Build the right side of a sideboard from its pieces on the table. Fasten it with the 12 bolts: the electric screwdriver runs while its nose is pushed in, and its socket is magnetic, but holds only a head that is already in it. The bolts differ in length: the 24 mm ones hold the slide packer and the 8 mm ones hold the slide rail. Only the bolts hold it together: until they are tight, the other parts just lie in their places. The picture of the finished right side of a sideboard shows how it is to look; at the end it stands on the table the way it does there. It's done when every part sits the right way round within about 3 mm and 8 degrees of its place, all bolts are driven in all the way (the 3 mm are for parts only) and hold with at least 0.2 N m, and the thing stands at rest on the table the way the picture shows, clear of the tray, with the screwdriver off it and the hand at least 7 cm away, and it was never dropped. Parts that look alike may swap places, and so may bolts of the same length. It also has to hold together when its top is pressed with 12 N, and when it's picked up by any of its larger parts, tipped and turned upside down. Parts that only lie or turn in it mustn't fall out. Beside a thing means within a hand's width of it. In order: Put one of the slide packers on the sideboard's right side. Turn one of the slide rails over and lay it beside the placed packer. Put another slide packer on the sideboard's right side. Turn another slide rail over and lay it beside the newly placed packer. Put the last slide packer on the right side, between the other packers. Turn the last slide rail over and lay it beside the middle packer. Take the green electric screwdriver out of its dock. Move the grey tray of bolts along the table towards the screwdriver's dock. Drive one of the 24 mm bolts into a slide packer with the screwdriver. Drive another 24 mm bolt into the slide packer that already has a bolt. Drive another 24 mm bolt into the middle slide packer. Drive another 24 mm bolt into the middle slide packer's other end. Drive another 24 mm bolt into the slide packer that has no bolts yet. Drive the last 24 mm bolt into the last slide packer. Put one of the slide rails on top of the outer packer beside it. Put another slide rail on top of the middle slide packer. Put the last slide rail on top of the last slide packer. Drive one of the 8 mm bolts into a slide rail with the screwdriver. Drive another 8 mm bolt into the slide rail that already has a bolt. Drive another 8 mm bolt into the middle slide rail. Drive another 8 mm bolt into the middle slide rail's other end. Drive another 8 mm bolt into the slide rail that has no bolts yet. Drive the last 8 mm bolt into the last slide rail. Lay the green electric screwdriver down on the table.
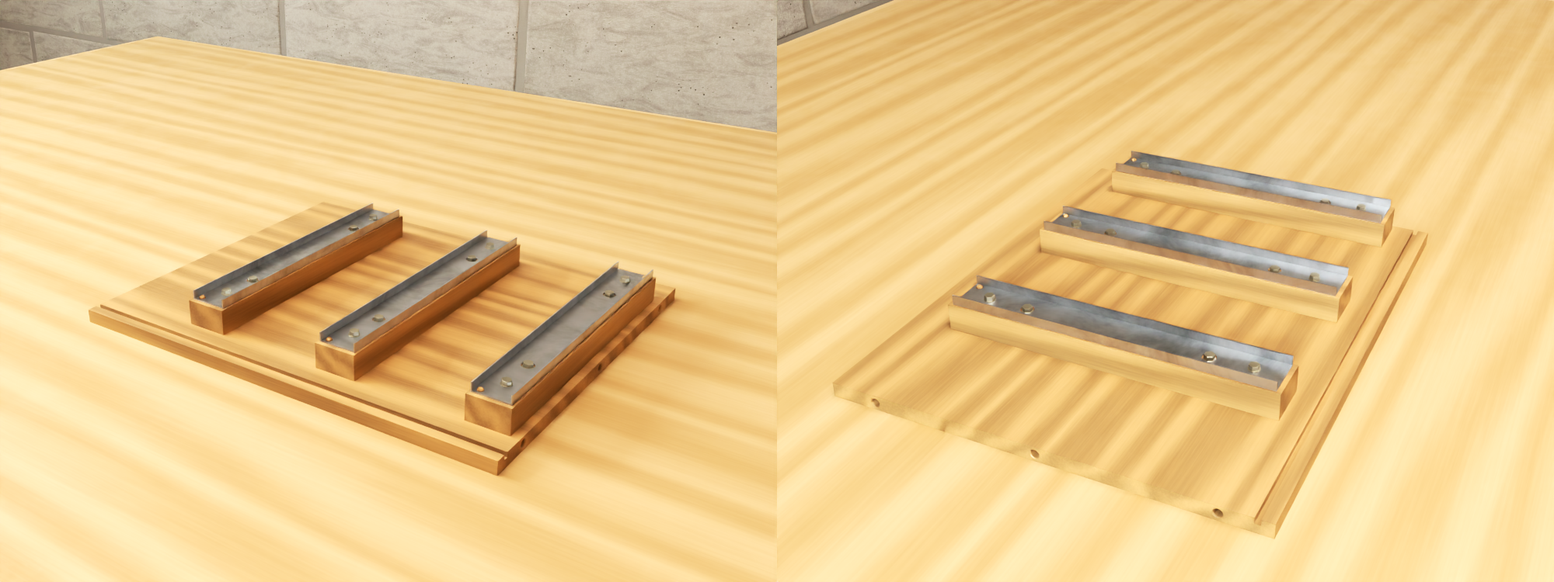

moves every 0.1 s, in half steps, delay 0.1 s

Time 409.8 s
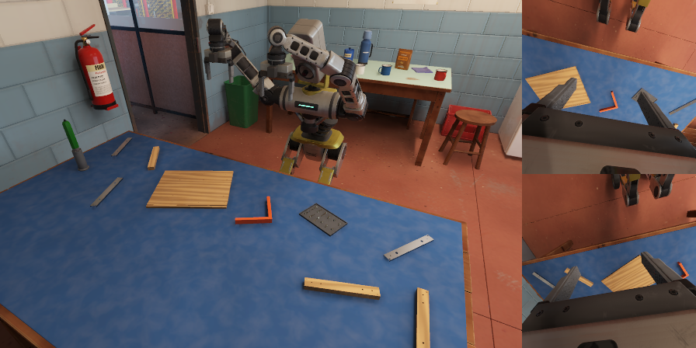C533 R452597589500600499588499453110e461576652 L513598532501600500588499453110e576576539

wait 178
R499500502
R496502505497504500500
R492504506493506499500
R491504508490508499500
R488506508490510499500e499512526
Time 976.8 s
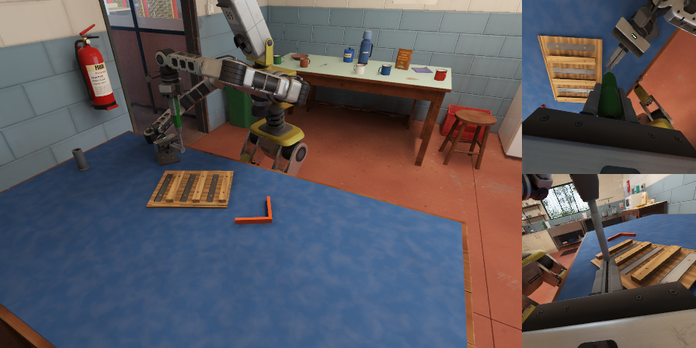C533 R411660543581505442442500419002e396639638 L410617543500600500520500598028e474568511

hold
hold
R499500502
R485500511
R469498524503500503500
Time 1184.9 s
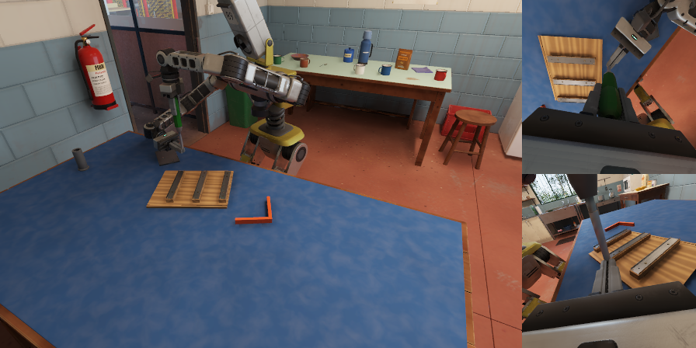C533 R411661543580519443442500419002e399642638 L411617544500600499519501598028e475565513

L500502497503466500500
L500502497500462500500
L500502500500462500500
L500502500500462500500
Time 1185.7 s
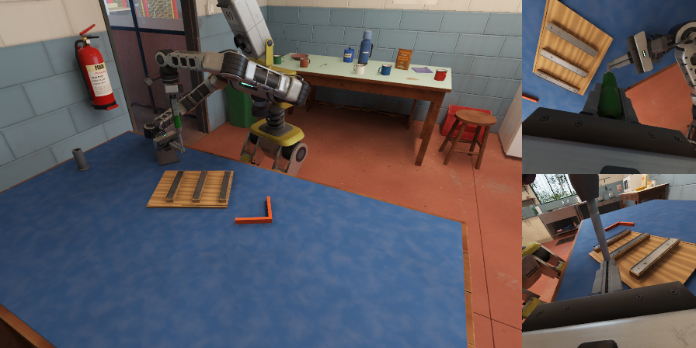C533 R411661543580519443442500419002e399642638 L410617543500600500469500595028e476563513

L500500500500462500500
L500500500500462500500
L500500500500462500500
L500500500500464500500
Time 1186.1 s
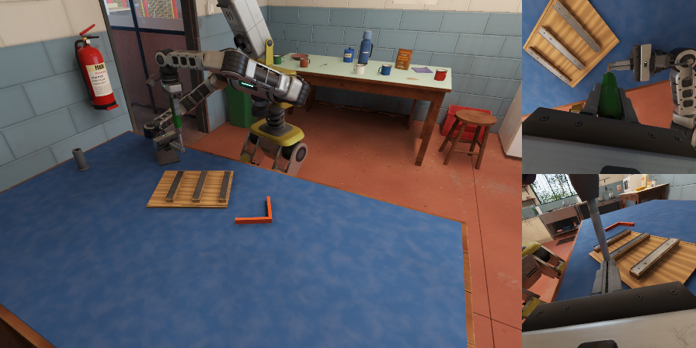C533 R411661543580519443442500419001e399642638 L410617543500600499443501582028e476562514

L500500500500464500500
L500500500500462500500
L500500500500470500500
hold
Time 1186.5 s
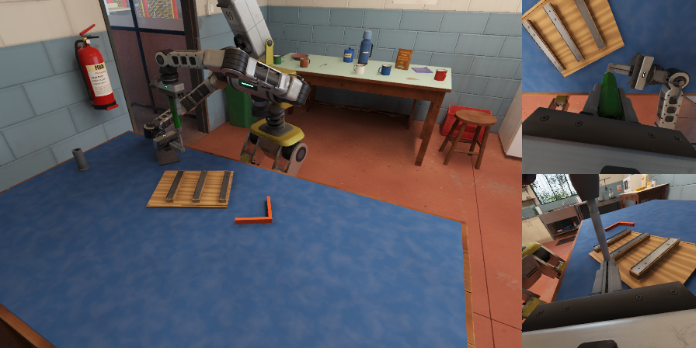C533 R411661543580519443442500419001e399642638 L410617543500600499422501563028e476561515

hold
hold
hold
hold
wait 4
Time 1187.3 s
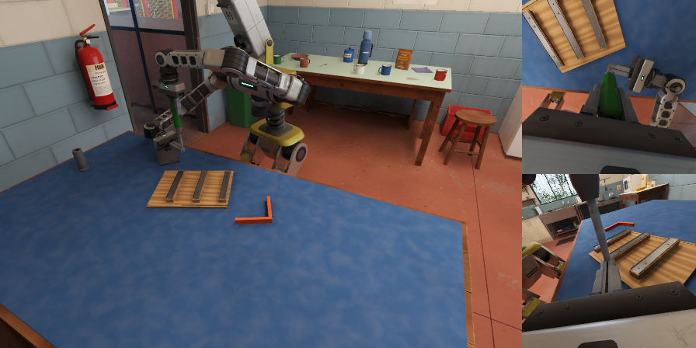C533 R411661543580519443442500419001e399642638 L410617543500600499419501558028e476560515

hold
hold
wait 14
R500500500500500500515
R500500500500500500511
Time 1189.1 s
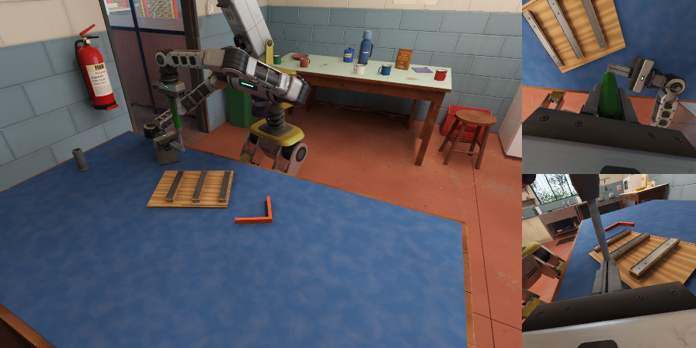C533 R411661543580519443442500419001e399642638 L410617543501600499419501558028e476560515

hold
hold
R491498508
R474494518
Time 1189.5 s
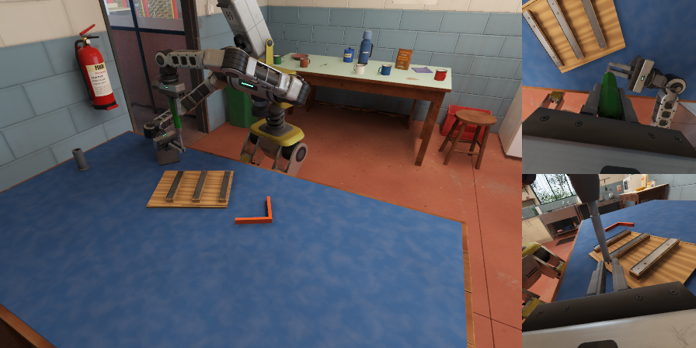C533 R411661543580518443442500419012e399642638 L410617543500600499419501558028e476561515

R464496524511510499500
R463504521527528496500
R467512517538542496500 L506498490
R471518512544548495500 L513502472
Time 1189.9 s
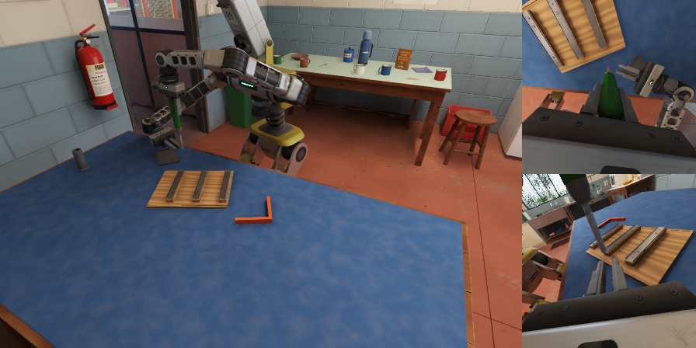C533 R403661547572526435431511428012e398638644 L410617543500600500419501558028e476561515

R474520512546548495500 L521508447
R476518513545548494500 L531514424
R474518515544548495500 L534516411e545498441
R474518515545548496500 L537516408
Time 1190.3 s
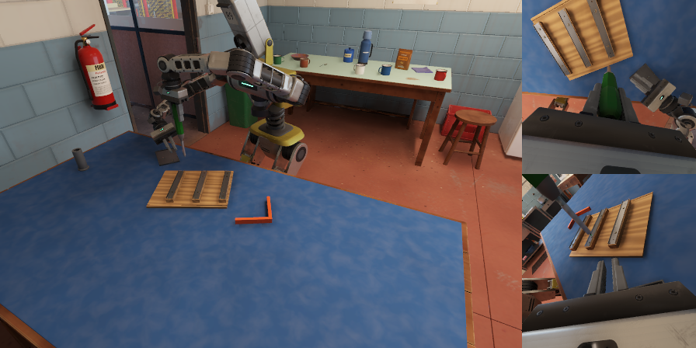C533 R397665550547548426412533465012e397628656 L416620529500600500419500558028e482560506

R474518518546548495500 L537514408
R476518519545548494500 L537516408
R477518520545548494504 L537516408
R476518522545548494500 L537516408
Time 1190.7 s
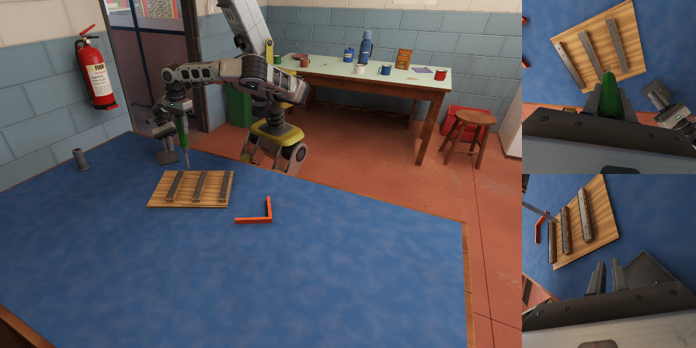C533 R392669554524571434409541511012e395618660 L424624509500600500419500558028e492562494

R474518525545548496500 L537516408
R476518525545548496497 L537516411
R478516526546550495500 L533514421
R478516526546550495500 L525510437
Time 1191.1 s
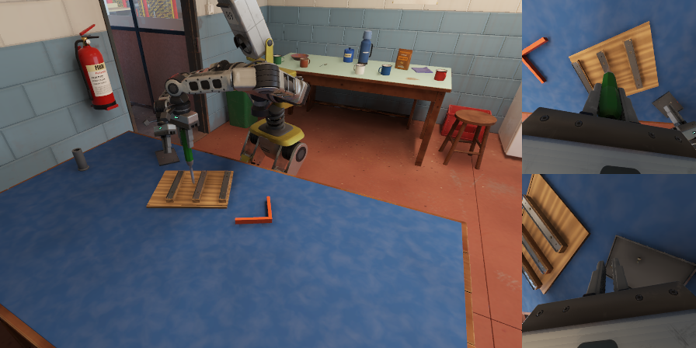C533 R387673559507590456423533554013e392617656 L432628489500600500419501558028e502566485

R479514527545548494500 L514504462
R481514528545548494500 L506500484
R485512524539542497500
R490508518531532498500
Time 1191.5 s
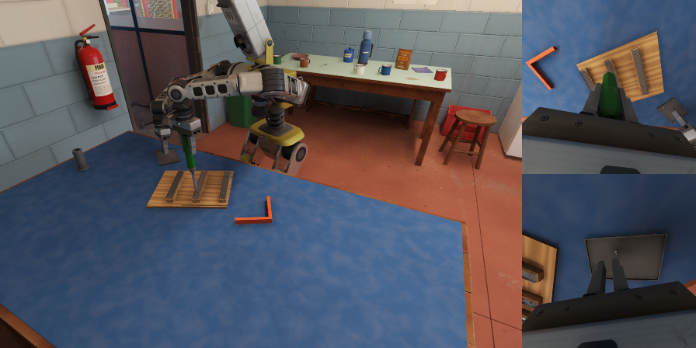C533 R382676565500599487450511586013e389621645 L435629482501600500419501558028e506568482

R494504510520520498500
R496500505
hold
R502500501500500500500
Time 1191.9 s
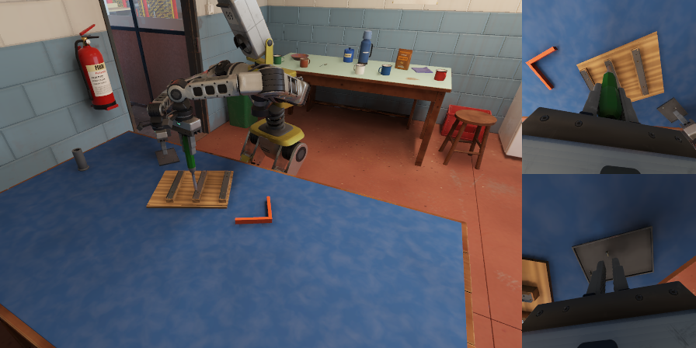C533 R381677567500600499461501592013e388622639 L435629482501600500419501558028e506568482

hold
hold
hold
hold
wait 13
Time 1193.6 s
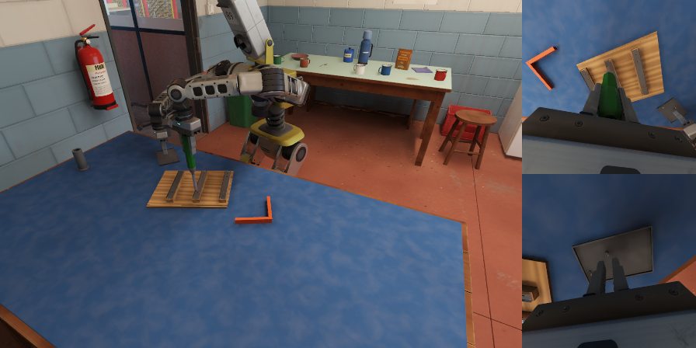C533 R381677567500600499461501592013e388622639 L435629482501600500419501558028e506568482

hold
hold
hold
hold
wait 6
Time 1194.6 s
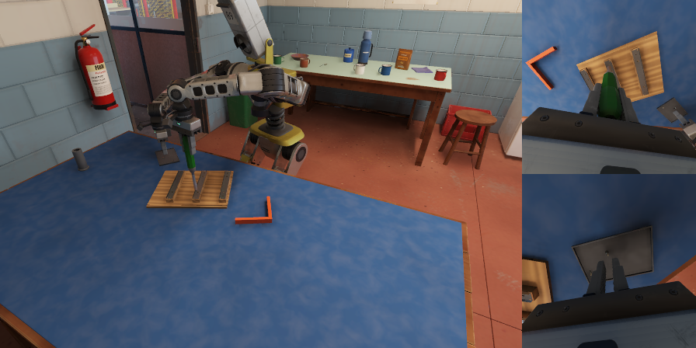C533 R381677567500600499461501592013e388622639 L435629482501600500419501558028e506568482

hold
hold
hold
hold
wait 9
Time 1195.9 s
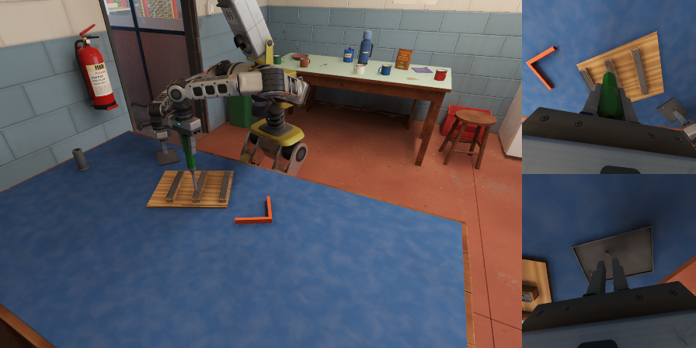C533 R381677567500600499461501592013e388622639 L435629482501600500419501558028e506568482

R498504499 L500500500
R497512497 L500510500e499498502
R496520499500498500500 L500518500
R497522500 L500518500
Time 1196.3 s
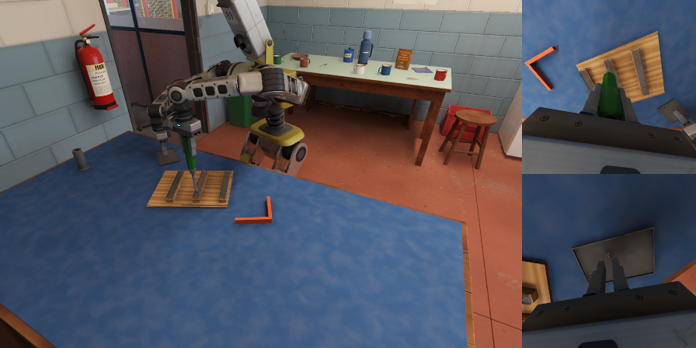C533 R381679567500600499461501592013e388623639 L435631482501600500419501558028e506567482

R500520500500498500500 L500516500
R502514501 L500510500
R502510501 L500506500
R504506501 L500502500
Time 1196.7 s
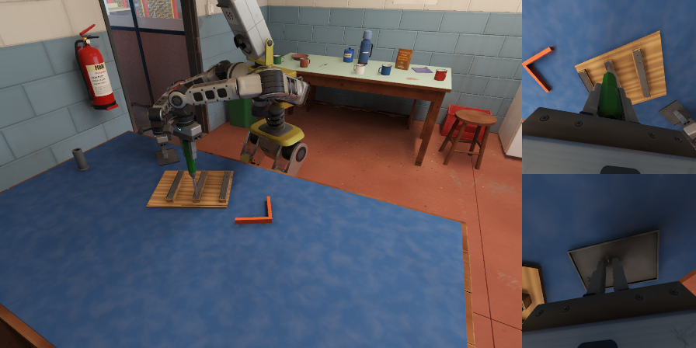C533 R381682567500600499459501591013e389624639 L435634482501600500419501558028e506569482

R504502501500500500494 L500502500
L503500500
hold
R497500500 L499498502
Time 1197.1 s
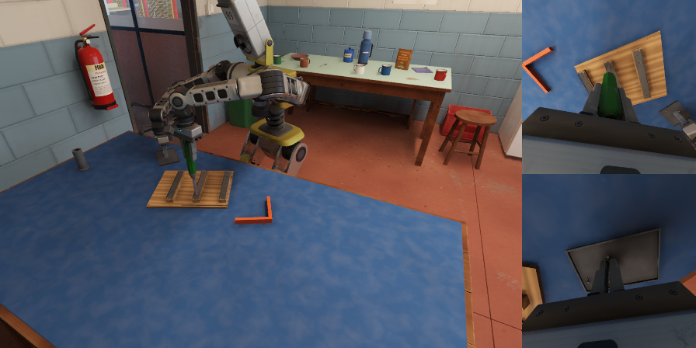C533 R381683567500600500459501591004e389625639 L435635482500600500419500558028e506569481

R494500498 L496498502
R494500498 L497498497
R497500497 L502498494
R497502497 L506498500
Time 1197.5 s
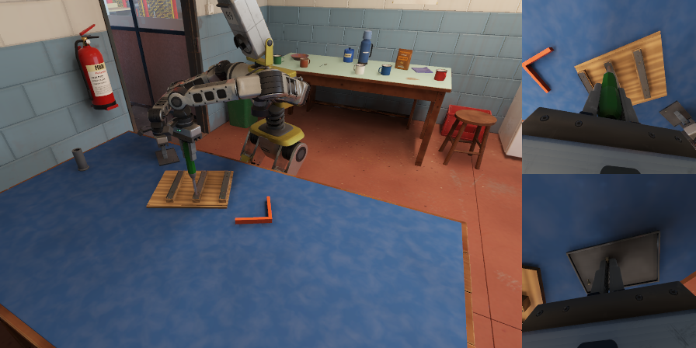C533 R380683567500600500459501591004e389625638 L434635482501600500419501558028e505569482

R498504499500500500495 L503498505
L498498506
L493500502
L498500496
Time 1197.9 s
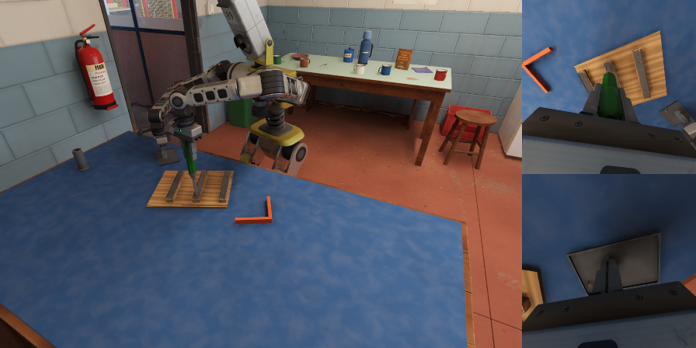C533 R380683566500600499460501591002e389625638 L434635482501600499419501558028e506569481

L502498494
L503500500
R500502500 L500504503
hold
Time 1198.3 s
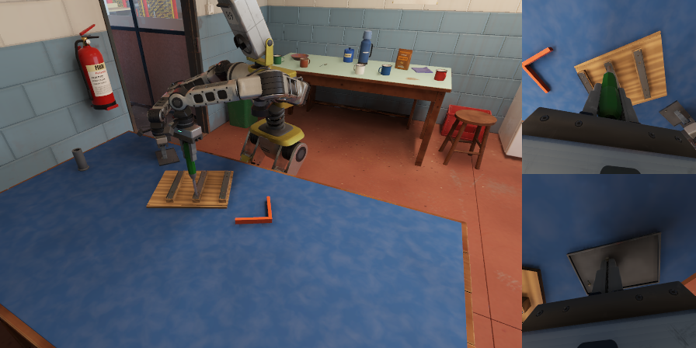C533 R380683566500600500459500591002e389625638 L435636482500600500419500558028e506570481

L500502500
hold
hold
hold
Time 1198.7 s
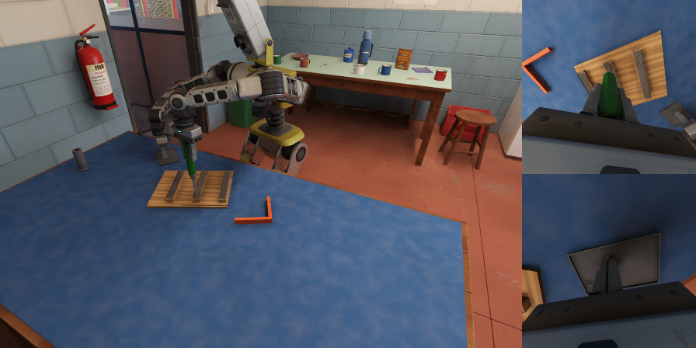C533 R380683566500600499459501591002e389625638 L434636482500600500419500558028e506570481

hold
hold
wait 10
R500498500
R500480500 L500504500
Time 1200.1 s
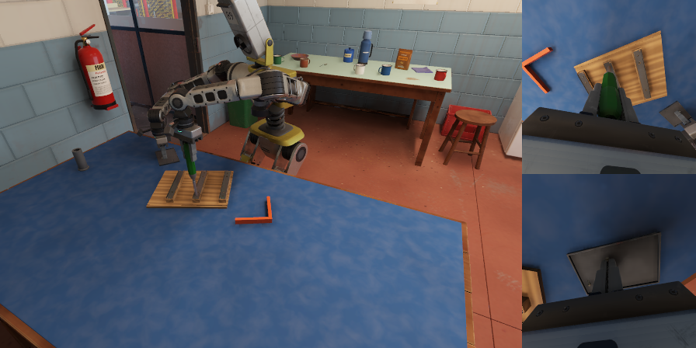C533 R380683566500600500459501591002e389625638 L434636482500600500419500558028e506570481

R500462497497498500500 L500508500
R506454490485484503500 L500510500
R517458480471468504500 L500512500
R522470474461458503500 L500512500
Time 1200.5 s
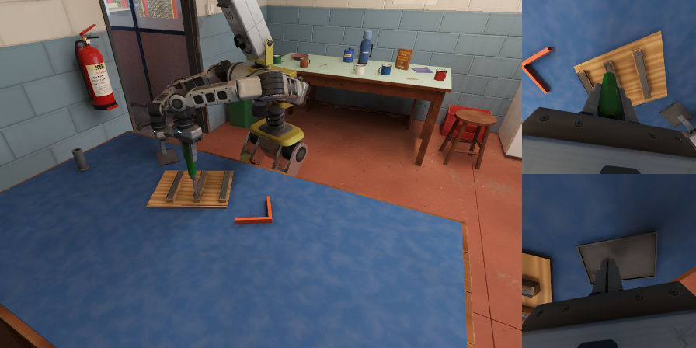C533 R381676565499600491452507587002e388622640 L434636482500600500419500558028e506570481

R525484471456454502500 L500512500
R526490470455452504500
R529490469454452505500
R529490469454452505500
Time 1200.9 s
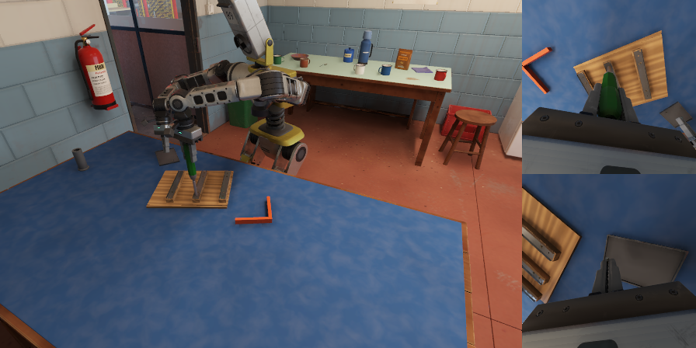C533 R387672559505592460425530559002e391619651 L434637482500600499419501558028e505570481

R527488471455452504500
R529486472455452504500 L500512500
R531486473454452505500
R529486475454452505500
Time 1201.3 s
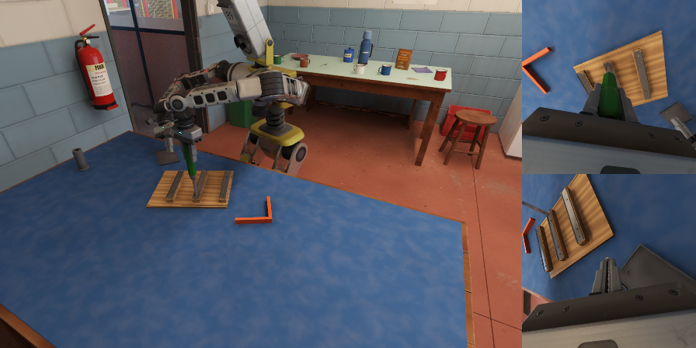C533 R393669552522573436410540516002e393618658 L434637482500600499419501558028e505570481

R531486476454450505500
R532486478454450505500
R534484479454450505500
R535484480454450505500 L500512500
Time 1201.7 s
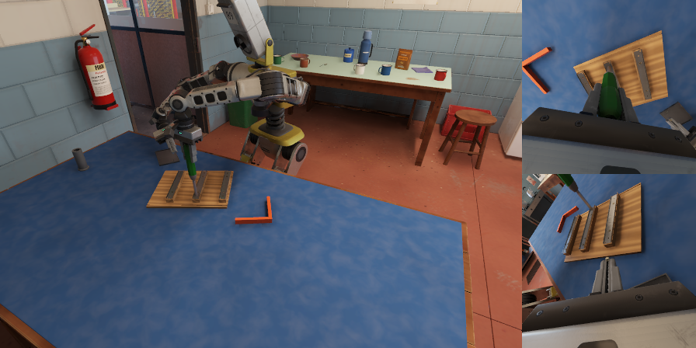C533 R400666548545550426411534469002e396625657 L434637482500600499419501558028e505570481

R534486482454452505500
R533486483455452504500
R530488486456454505500
R525490490465462504500 L501512498
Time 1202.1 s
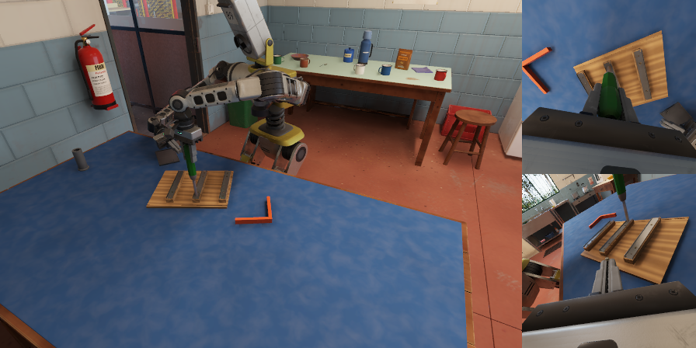C533 R407662544570527434429514431002e398637647 L434637482501600499419501558028e505570481

R519494493476472503500
R510496495487486502500
L500512500
hold
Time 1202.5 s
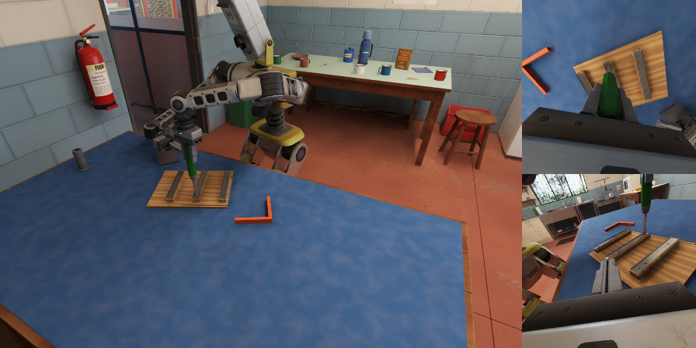C533 R411661543580518443442500419002e399642638 L435637482500600500419500558028e505571481

R498502499500500500500
hold
hold
L500512500
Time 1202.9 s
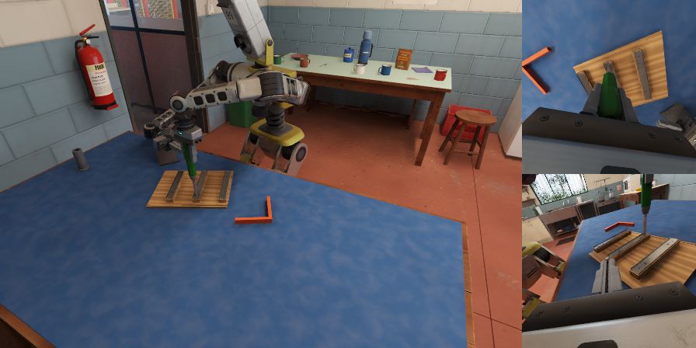C533 R411661543580518443442500419002e399642638 L434638482500600500419501558028e505571481

hold
hold
hold
hold
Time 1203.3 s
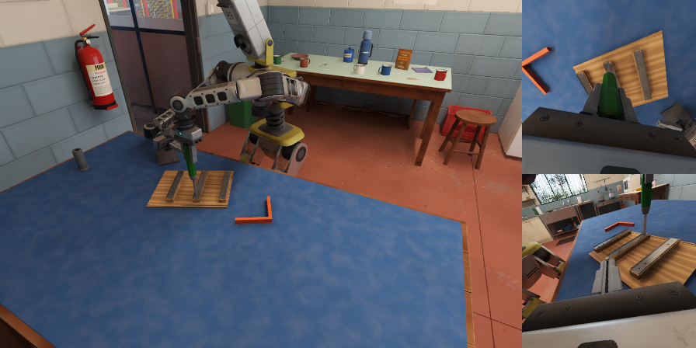C533 R411661543580518443442500419002e399642638 L434638482500600499419501558028e505571481

hold
L500512500500502500500
hold
hold
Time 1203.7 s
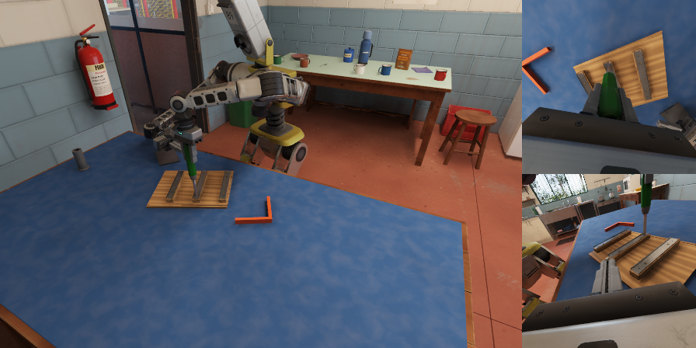C533 R411661543580518443442500419002e399642638 L434638482500600499418501558028e505571481

hold
hold
L500510500
L500502500500496500500
